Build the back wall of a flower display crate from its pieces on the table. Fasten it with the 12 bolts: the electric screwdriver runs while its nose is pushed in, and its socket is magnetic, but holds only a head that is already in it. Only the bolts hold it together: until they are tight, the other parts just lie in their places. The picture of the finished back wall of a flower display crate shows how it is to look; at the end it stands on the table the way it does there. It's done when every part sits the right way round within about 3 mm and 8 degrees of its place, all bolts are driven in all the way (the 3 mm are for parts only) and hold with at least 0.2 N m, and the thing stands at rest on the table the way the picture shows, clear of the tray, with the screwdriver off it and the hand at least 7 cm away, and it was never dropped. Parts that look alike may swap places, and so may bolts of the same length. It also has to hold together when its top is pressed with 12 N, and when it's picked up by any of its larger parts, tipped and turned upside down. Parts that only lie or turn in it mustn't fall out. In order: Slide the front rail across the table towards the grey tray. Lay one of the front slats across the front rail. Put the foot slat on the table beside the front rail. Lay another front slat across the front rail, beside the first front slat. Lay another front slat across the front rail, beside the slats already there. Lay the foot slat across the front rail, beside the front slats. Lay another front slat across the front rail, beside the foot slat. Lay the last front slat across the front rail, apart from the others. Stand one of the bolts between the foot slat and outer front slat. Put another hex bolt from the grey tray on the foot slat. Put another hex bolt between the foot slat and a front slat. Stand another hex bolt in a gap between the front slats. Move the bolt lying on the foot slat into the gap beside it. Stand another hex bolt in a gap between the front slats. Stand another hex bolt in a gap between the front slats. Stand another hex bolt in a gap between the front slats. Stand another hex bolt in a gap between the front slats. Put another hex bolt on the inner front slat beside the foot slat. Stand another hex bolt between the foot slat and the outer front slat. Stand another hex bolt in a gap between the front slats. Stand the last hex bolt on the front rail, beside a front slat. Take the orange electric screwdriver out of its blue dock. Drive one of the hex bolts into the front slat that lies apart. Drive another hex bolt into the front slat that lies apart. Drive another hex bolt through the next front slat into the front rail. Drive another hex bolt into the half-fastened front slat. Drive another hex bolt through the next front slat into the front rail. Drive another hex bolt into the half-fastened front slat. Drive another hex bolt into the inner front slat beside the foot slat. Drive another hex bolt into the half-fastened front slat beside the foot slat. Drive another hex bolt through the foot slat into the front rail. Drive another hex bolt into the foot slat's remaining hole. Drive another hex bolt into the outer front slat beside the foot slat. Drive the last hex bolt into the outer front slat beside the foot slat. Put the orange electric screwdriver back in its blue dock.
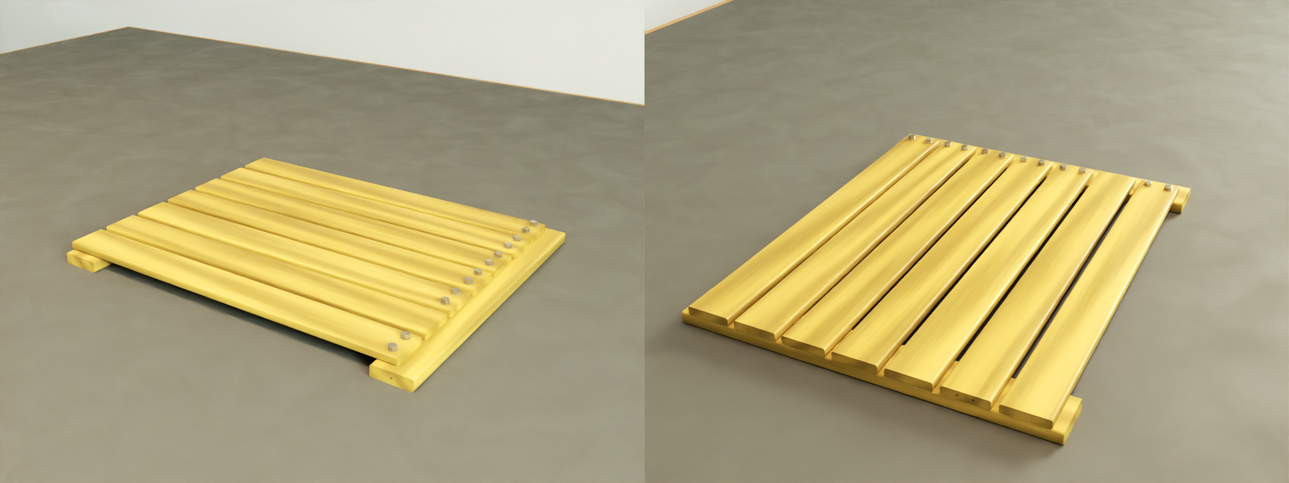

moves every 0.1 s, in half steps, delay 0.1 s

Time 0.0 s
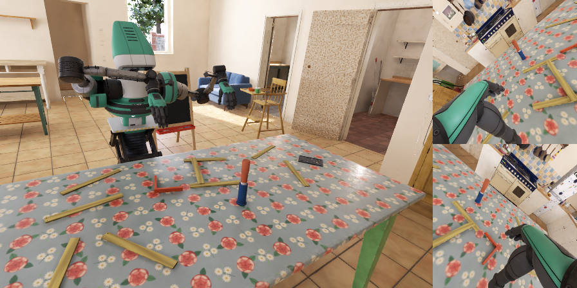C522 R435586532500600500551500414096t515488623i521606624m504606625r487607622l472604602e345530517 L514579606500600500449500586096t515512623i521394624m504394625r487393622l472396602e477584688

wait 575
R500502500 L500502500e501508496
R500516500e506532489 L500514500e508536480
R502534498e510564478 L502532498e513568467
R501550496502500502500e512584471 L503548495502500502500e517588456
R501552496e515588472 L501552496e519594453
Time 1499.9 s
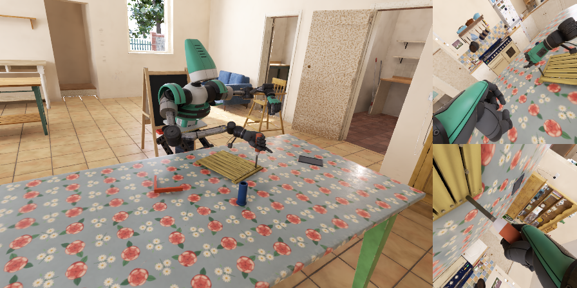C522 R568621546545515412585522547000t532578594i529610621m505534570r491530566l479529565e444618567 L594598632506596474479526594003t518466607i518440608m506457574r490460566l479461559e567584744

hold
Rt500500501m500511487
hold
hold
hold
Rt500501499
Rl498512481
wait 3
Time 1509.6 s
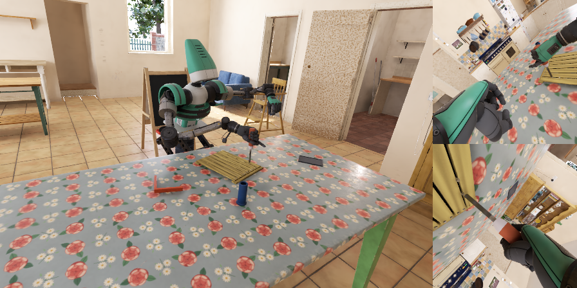C522 R560618557545513412585523547000t533578594i529610621m506534570r491530566l479529565e439620568 L594598631506596474479526594003t518466607i518440608m506457574r490460566l479461559e567584744

R496510499t499500500
R500510500
R500510502
R500514502
R500514500t500500501
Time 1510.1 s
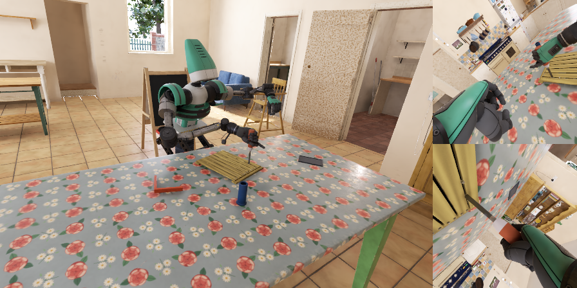C522 R559619557545513412585523547000t533578594i529610621m506534570r491530566l479528565e438621568 L594598632506596474479526594003t518466607i518440608m506457574r490460566l479461559e567584744

R502514502498500502500
R508510507491502508500m499511487
R511508512488502513500
R513508514486500513500
R511506512488500511500t500501499l500512480
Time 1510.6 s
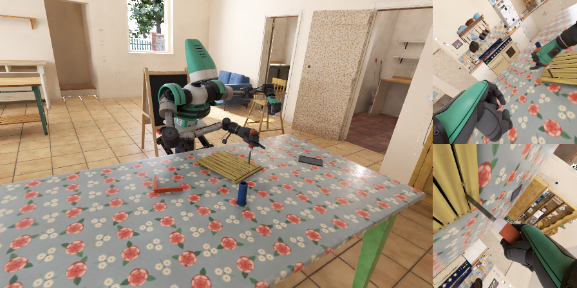C522 R561620559544512411584529546000t533578595i529610621m505534570r491530566l479529565e441621568 L594598632506596474479526594003t518466607i518440608m506457574r490460566l479461559e567584744

hold
R500506502
R500502500
R498496498502500498500
R495488495503500495500m500511487l499512481
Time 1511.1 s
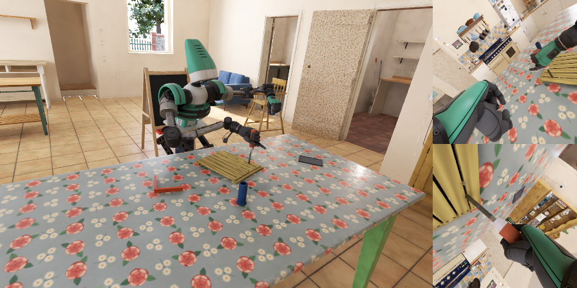C522 R562619560544510411583534544000t533578595i529610621m505534570r491530566l479529565e444620568 L594598632506596474479526594003t518466607i518440608m506457574r490460566l479461559e567585744

R492480491507500492500
R491472488510500490500
R496476482511500492500
R512486479507500494500
R530492475
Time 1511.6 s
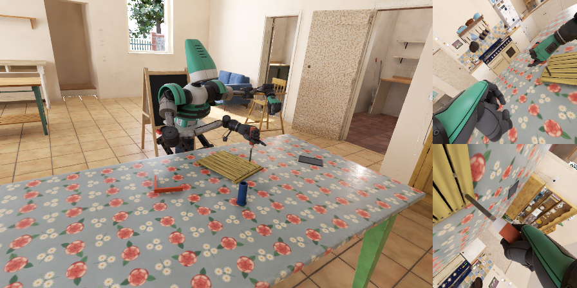C522 R561615557545513411585525546000t533578595i529610621m506534570r491530566l479529565e441620567 L594598631506596474479526594003t518466607i518440608m506457574r490460566l479461559e567584744

R542496475502500500500
R540498477t500500499
R529500484
R516498490l498512481
hold
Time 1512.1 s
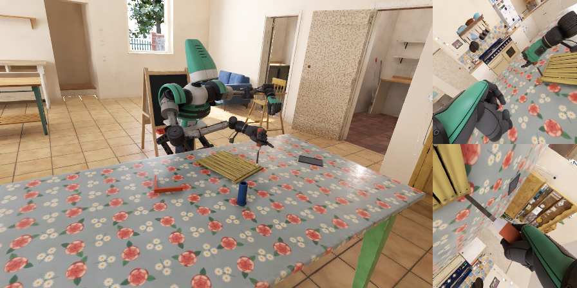C522 R570615551544514411585524546000t533578594i529610621m506534570r491530566l479529565e448618568 L594598631506597475479526594003t518466607i518440608m506457574r490460566l479461559e567584744

R500498500502500502500
hold
Rm499511487
Rl499512481
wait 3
Rt500500501
hold
hold
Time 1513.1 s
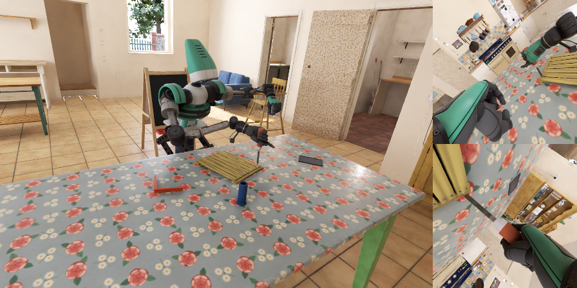C522 R571615550544514412585524547000t533578594i529610621m505534570r491530566l479528565e449617568 L594598631506596474479526594003t518466607i518440608m506457574r490460566l479461559e567584744

hold
hold
Rt500501499
hold
hold
Rm500511487
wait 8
Rt500500499
hold
hold
hold
hold
R500498500
R502502498
R501504496l500512481
R500506498
R500506498t500500501m499511487
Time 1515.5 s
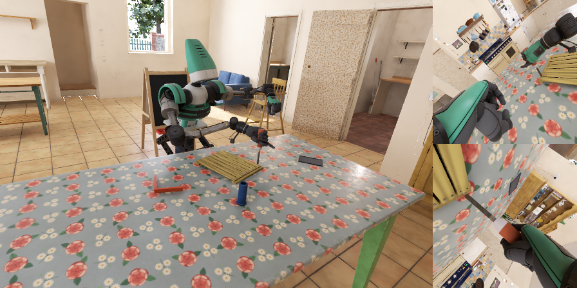C522 R571615550544514412585524547000t533578594i529610621m506534570r491530566l479529565e449618568 L594598631506596475479526594003t518466607i518440608m506457574r490460566l479461559e567584744

R500506500
R500504500l499512481
R500504500
hold
hold
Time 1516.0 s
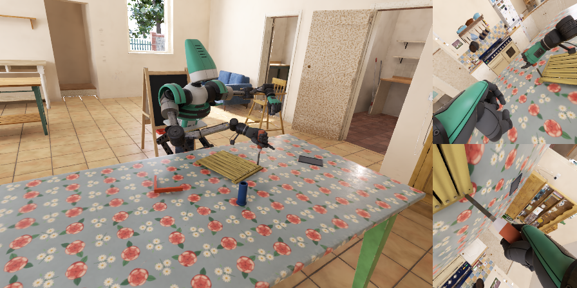C522 R571617549544514412585524547000t533578595i529610621m505534570r491530566l479529565e449618569 L594598631506596475479526594003t518466607i518440608m506457574r490460566l479461559e567584744

Rt500501499
hold
Rl498512481
hold
hold
hold
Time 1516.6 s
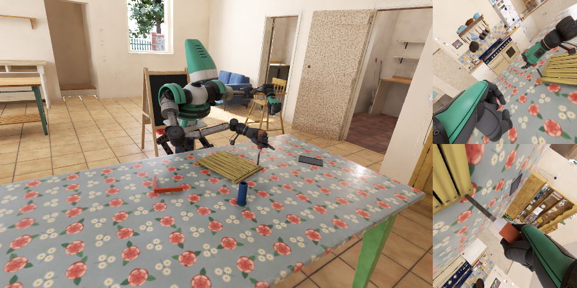C522 R571617549544514412585524547000t533578595i529610621m505534570r491530566l479528565e449618569 L594598631506596475479526594003t518466607i518440608m506457574r490460566l479461559e567584744

R498498500l499512481
R498500500t500500499
R498504500
R498508500
R500508500
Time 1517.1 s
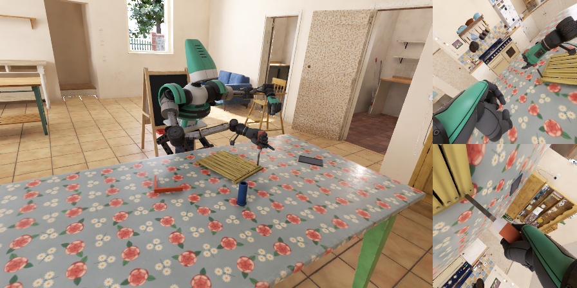C522 R571618549544514412585524547000t533578594i529610621m505534570r491530566l479528565e449619569 L594598631506596474479526594003t518466607i518440608m506457574r490460566l479461559e567584744

R500510500m500511488
R500514500
hold
R500512500
Rt500500501
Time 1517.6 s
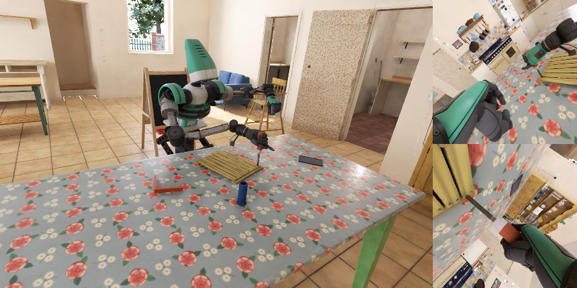C522 R571619549544515412585523547000t533578594i529610621m506534570r491530566l479528565e448619569 L594598632506596474479526594003t518466607i518440608m506457574r490460566l479461559e567584744

hold
hold
hold
hold
hold
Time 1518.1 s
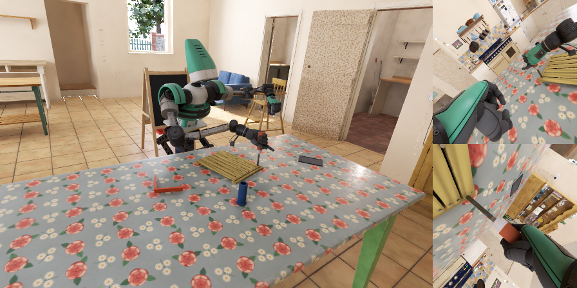C522 R571619549544515412585523547000t533578595i529610621m506534570r491530566l479528565e448619569 L594598632506596474479526594003t518466607i518440608m506457574r490460566l479461559e567584744

Rt500501499m499511487
hold
R500510502
hold
hold
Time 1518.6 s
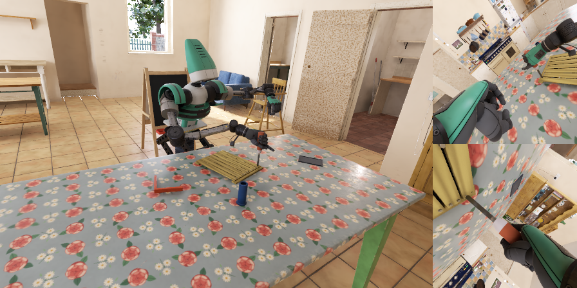C522 R571620549544515412585523547000t533578595i529610621m505534570r491530566l479529565e448619569 L594598632506596474479526594003t518466607i518440608m506457574r490460566l479461559e567584744

hold
R500510500r499513487
hold
Rt500500499m500511487
R498510502
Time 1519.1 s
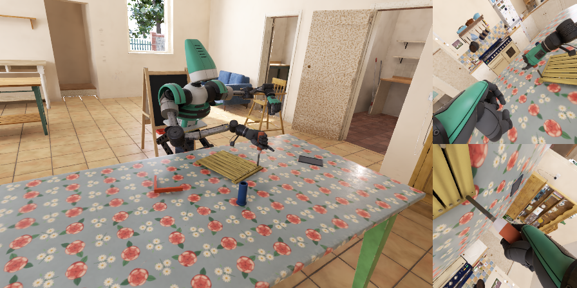C522 R571620549544515412585524547000t533578595i529610621m505534570r491530566l479529565e448619569 L594598632506596474479526594003t518466607i518440608m506457574r490460566l479461559e567584744

hold
hold
Rr498513487
Rl500512481
R500512500
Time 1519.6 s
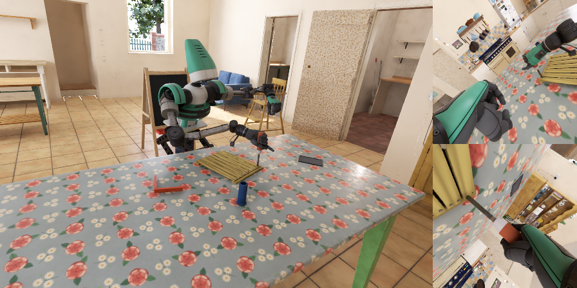C522 R571620549544515412585523547000t533578594i529610621m505534570r491530566l479528565e448619569 L594598632506596474479526594003t518466607i518440608m506457574r490460566l479461559e567584744

hold
hold
R500510502l499512481
hold
hold
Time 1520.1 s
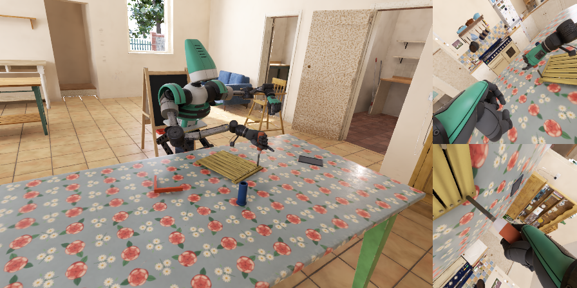C522 R571620549544515412585523547000t533578594i529610621m506534570r491530566l479529565e448619569 L594598632506596474479526594003t518466607i518440608m506457574r490460566l479461559e567584744

hold
hold
hold
Rt500500501
hold
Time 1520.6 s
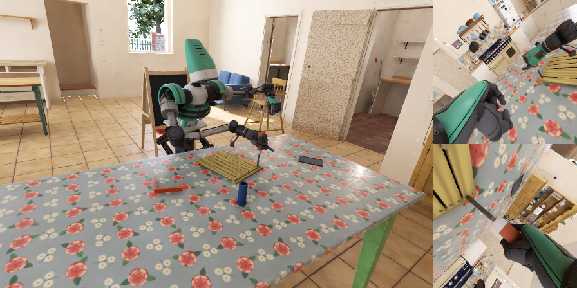C522 R571620549544515412585524547000t533578594i529610621m506534570r491530566l479529565e448619569 L594598632506596474479526594003t518466607i518440608m506457574r490460566l479461559e567584744

R500510500
R500512500t500501500
hold
R498510502t500501499
Rl498512481
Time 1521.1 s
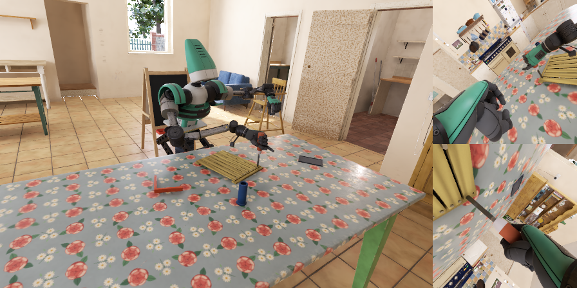C522 R571620549544515412585524547000t533578595i529610621m506534570r491530566l479529565e448620569 L594598632506596474479526594003t518466607i518440608m506457574r490460566l479461559e567584744

hold
hold
R500510502l499512481
hold
hold
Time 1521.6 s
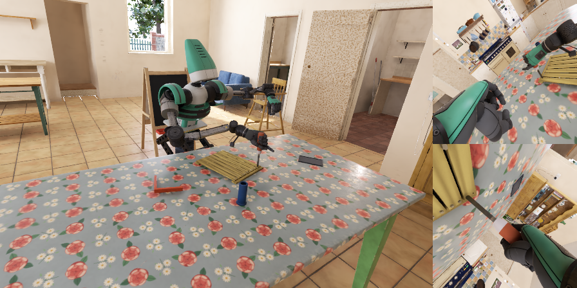C522 R571620549544515412585523547000t533578595i529610621m505534570r491530566l478528565e448620569 L594598632506596474479526594003t518466607i518440608m506457574r490460566l479461559e567584744

hold
hold
hold
Rt500500499
hold
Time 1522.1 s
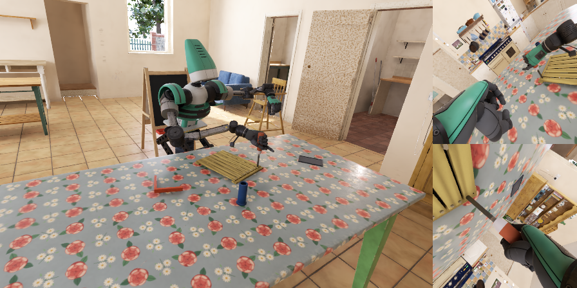C522 R571621549545515412585524547000t533578595i529610621m505534570r491530566l479528565e448620569 L594598632506596474479526594003t518466607i518440608m506457574r490460566l479461559e567584744

hold
hold
hold
hold
hold
hold
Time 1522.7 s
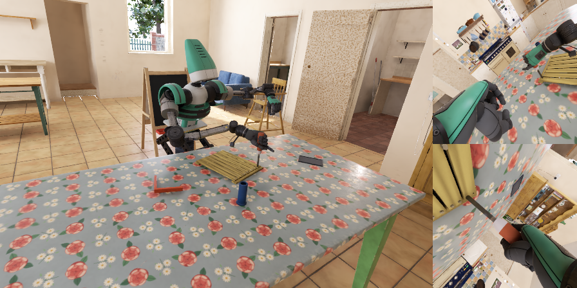C522 R571621549544515412585523547000t533578594i529610621m505534570r491530566l479529565e448620569 L594598632506596474479526594003t518466607i518440608m506457574r490460566l479461559e567584744

hold
hold
Rl500512481
hold
hold
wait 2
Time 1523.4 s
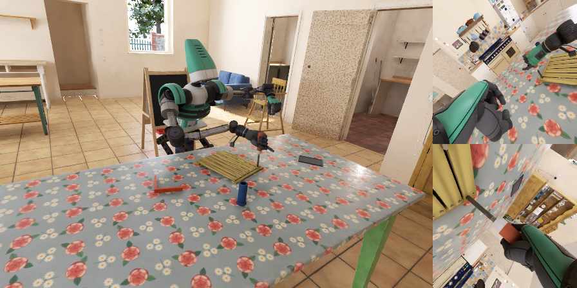C522 R571621549544515412585524547000t533578594i529610621m505534570r491530566l479529565e448620569 L594598632506596474479526594003t518466607i518440608m506457574r490460566l479461559e567584744

hold
hold
hold
Rt499500500l499512481
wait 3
R500506500t501500500
R500504500
R501498504496500501500
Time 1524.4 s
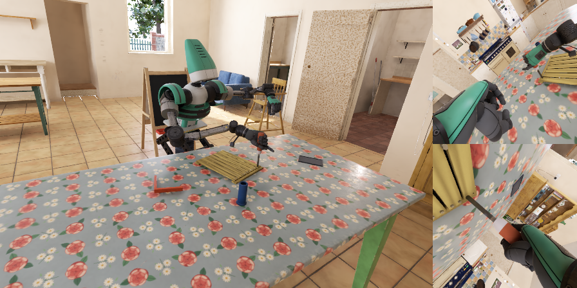C522 R571620549544515412585524547000t532578594i529610621m505534570r491530566l479529565e448620569 L594598632506596474479526594003t518466607i518440608m506457574r490460566l479461559e567584744

R502494510492500502500
R506492521485500505500
R511492534475500507500l498512481
R513492542469500509500
R515496544468500511500
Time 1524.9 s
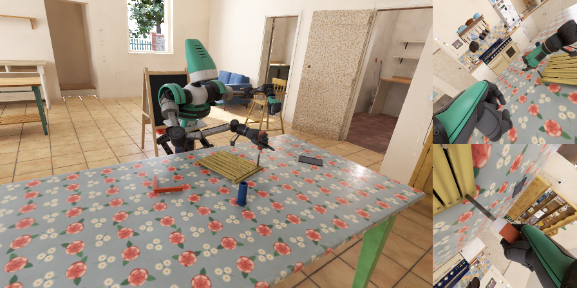C522 R573619553544507411584532544000t533578594i529610621m506534570r491530566l479529565e451619570 L594598631506597475479526594003t518466607i518440608m506457574r490460566l479461559e567585744

R516498546468500511500t500500501
R516502546468500511500
R512500538471500510500
R510496529479500508500
R499490516t500501499m499511487l499512480
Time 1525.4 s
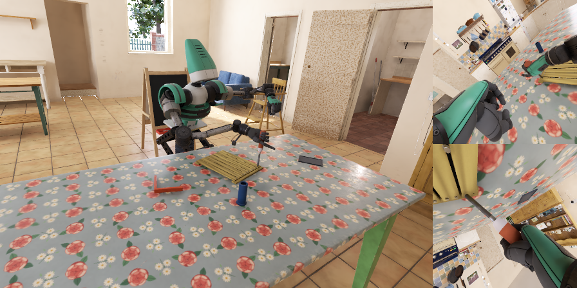C522 R576618564545486412580550533000t533578595i529610621m506534570r491530566l478528565e458620574 L594598631506596475479526594003t518466607i518440608m506457574r490460566l479461559e567584744

R485484505504500499500
R467480499517500494500e474496485
R454482493529500490500
R445488491532500489500
R443494490534500489500
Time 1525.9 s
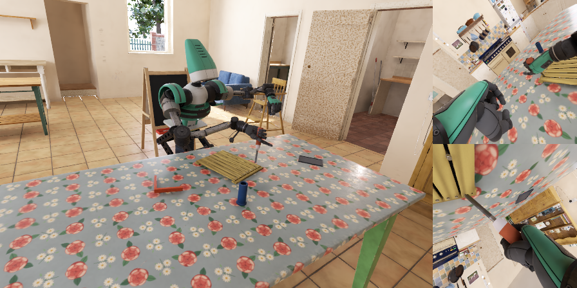C522 R573614567545487412580549534000t533578595i529610621m505534570r491530566l479528565e454619572 L594598631506596474479526594003t518466607i518440608m506457574r490460566l479461559e567584744

R443498492534500489500
R443502492532502489500t499500499
R450504494527502490500
R464504495519500492500
R481504498511500496500t500500499
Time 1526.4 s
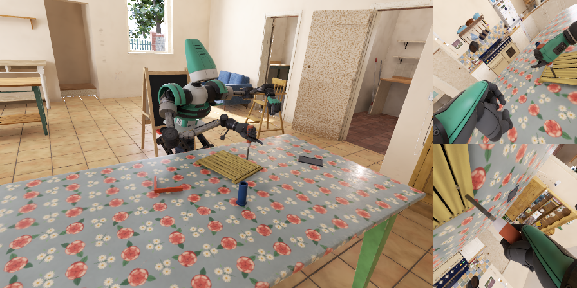C522 R558615564545509411584529545000t532578594i529610621m505534570r491530566l479528565e439622569 L594598631506596474479526594003t518466607i518440608m506457574r490460566l479461559e567584744

hold
R498498500
Rm500511487
Rl500512481
Rt501500501
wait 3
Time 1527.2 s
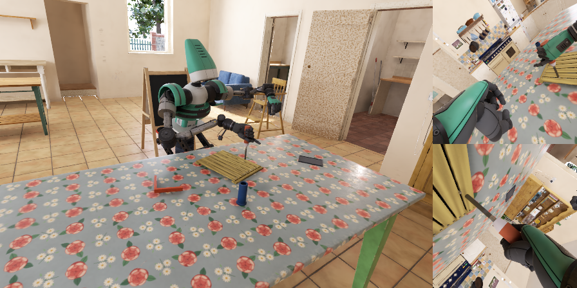C522 R554616564545513412585523547000t533578595i529610621m505534570r491530566l479529565e436622568 L594598631506596474479526594003t518466607i518440608m506457574r490460566l479461559e567584744

hold
Rm499511487l499512481
hold
hold
hold
Rt499501500
hold
Rl498512481
hold
Rt500500499
hold
hold
hold
hold
Rl499512481
hold
Rt501500500
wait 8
Rt499501500
Rm500511487
hold
hold
Rt500500499
hold
hold
hold
Rm499511487l500512481
hold
hold
hold
Rt501500500
hold
Rl499512481
hold
Rt500500501
hold
hold
R498502500l498512481
R496504499t499500499
R493508497
R493508495
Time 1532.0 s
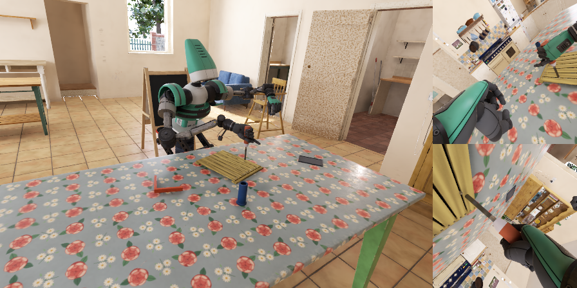C522 R554617564545513412585524547000t533578595i529610621m505534570r491530566l479528565e435622568 L594598631506596474479526594003t518466607i518440608m506457574r490460566l479461559e567584744

R495510497
R498510498
R498510500l499512481
R498510500
R500514500
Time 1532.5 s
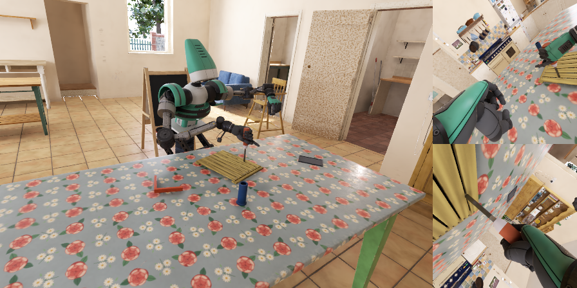C522 R553619563545513412585523547000t532578594i529610621m505534570r491530566l478528565e433623569 L594598631506596474479526594003t518466607i518440608m506457574r490460566l479461559e567584744

R502510498t500501500
R505508503497500505500
R510506510491500508500m500511487
R513504516488500511500
R514504518486500511500
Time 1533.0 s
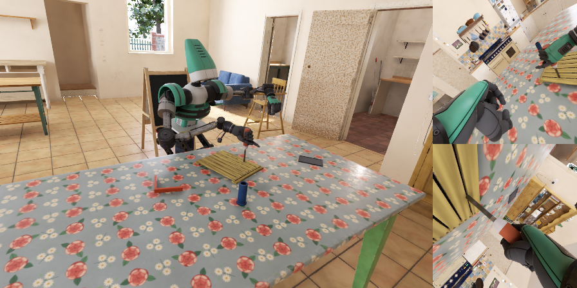C522 R554620564545513412584526547000t532578595i529610621m505534570r491530566l479528565e435623569 L594598632506596474479526594003t518466607i518440608m506457574r490460566l479461559e567584744

R509506512489500508500t501500500
R505506505r498513487
R502502502
R500498500502500500500
R495490497504500497500t500500499
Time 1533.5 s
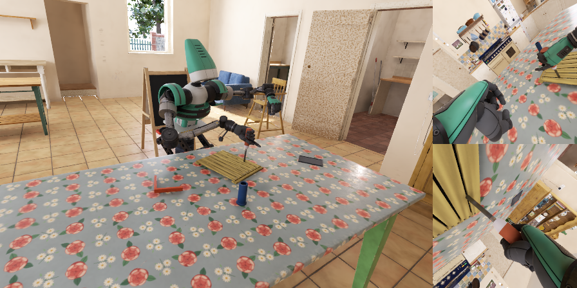C522 R556620566544510411583534545000t533578595i529610621m506534570r491530566l479528565e439623569 L594598632506596474479526594003t518466607i518440608m506457574r490460566l479461559e567584744

R491482494507500492500
R491474488508500490500t499500499
R494476481510500490500l500512481
R512482477509502492500m499511487
R534492477507500496500e526488497
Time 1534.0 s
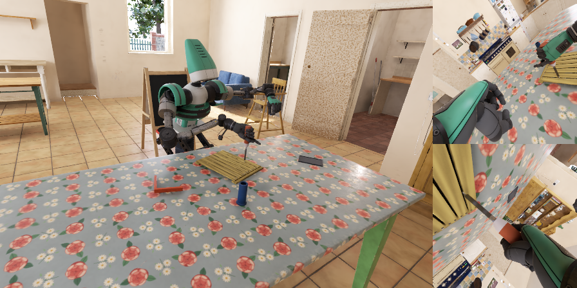C522 R554615563545512412584526547000t533578594i529610621m506534570r491530566l479529565e437622568 L594598631506596474479526594003t518466607i518440608m506457574r490460566l479461559e567584744

R550496475
R553498472502500502500
R554500474t500500501
R554498474l499512481
R545498480
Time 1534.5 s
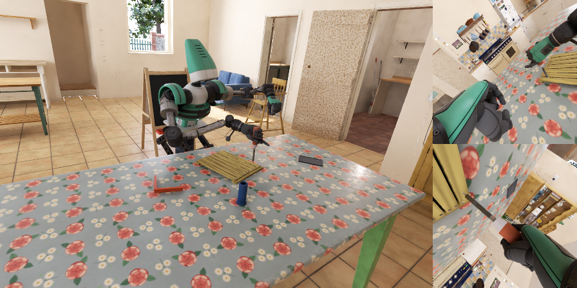C522 R567615556544515412585524547000t532578594i529610621m505534570r491530566l479529565e446619569 L594598631506597475479526594003t518466607i518440608m506457574r490460566l479461559e567584744

R534498487500498502500t500501500
R519498494
hold
R500496500502500500500
R498498500
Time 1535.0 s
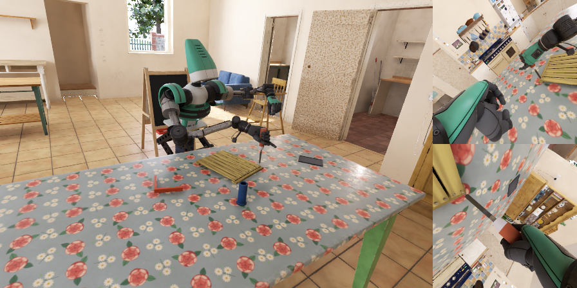C522 R574615553545515412585525547000t533578595i529610621m505534570r491530566l479529565e453618570 L594598631506596475479526594003t518466607i518440608m506457574r490460566l479461559e567584744

Rt500500499l498512481
hold
hold
hold
Rt501500499l499512481
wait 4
Rt499500500m500511487
hold
Rt499501501
hold
hold
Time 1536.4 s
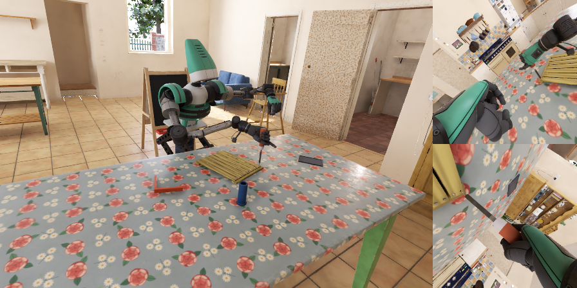C522 R574615553545515412585524547000t532578594i529610621m506534570r491530566l479528565e453618570 L594598631506596475479526594003t518466607i518440608m506457574r490460566l479461559e567584744

hold
hold
Rt500500499m499511487
hold
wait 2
Rr499513487
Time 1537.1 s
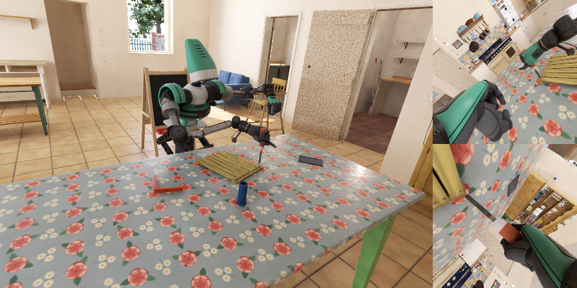C522 R574615553545515412585524547000t532578594i529610621m505534570r491530566l479528565e453618570 L594598631506596475479526594003t518466607i518440608m506457574r490460566l479461559e567584744

Rt501500500
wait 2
Rl499512481
Rr498513487
hold
R500500500
R500502500t499500500
R498506500
R498506500
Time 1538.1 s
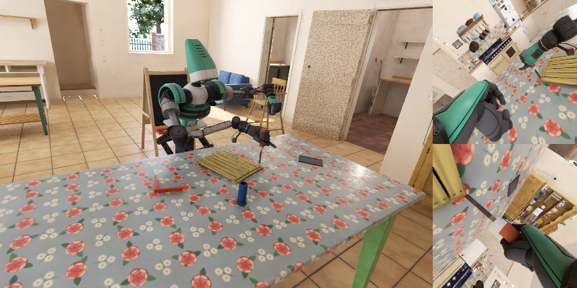C522 R574616553545515412585524547000t533578595i529610621m505534570r491530566l479529565e453618570 L594598631506596475479526594003t518466607i518440608m506457574r490460566l479461559e567584744

R500506500t500500499l500512481
R500504500
R498502500
R498500500
Rl499512481
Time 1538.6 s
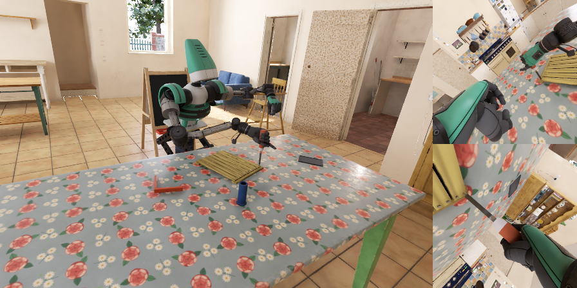C522 R574617552545515412585524547000t532578594i529610621m505534570r491530566l479529565e452619570 L594598631506596475479526594003t518466607i518440608m506457574r490460566l479461559e567584744

Rt500500501
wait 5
Rt500501499
R498500502l498512481
R498502502r498513487
R498506500
R498508500
R498508500l499512481
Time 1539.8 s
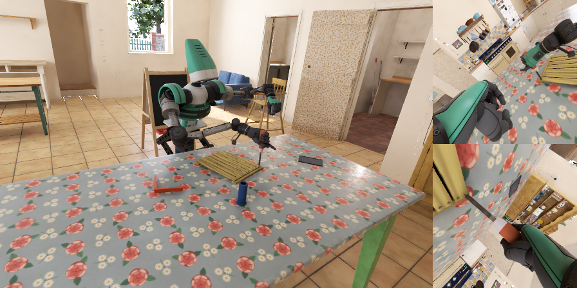C522 R574618553545515412585524547000t533578594i529610621m505534570r491530566l479528565e452619570 L594598631506596474479526594003t518466607i518440608m506457574r490460566l479461559e567584744

R498512502
R498514500
R500512500m500511487
R500512500
hold
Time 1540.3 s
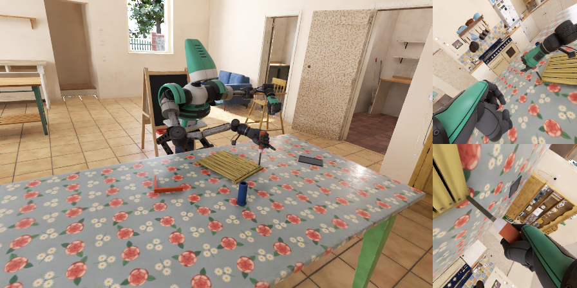C522 R574619552545515412585524547000t533578594i529610621m505534570r491530566l479528565e451620571 L594598632506596474479526594003t518466607i518440608m506457574r490460566l479461559e567584744

hold
hold
hold
hold
R500510502t500500499
